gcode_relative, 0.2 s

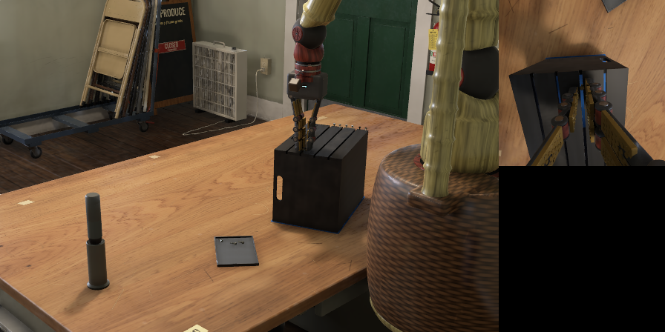R 486 -40 219, 0 0 -100, 93 37 0, 11. Base. Camera -644 1264 778, 67 -66 -34, -70 -72 1

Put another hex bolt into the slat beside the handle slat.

G91 G1 X-0.5 Y0.4 Z-1.9 A-0.1 B0.1 C0.0 S0.0
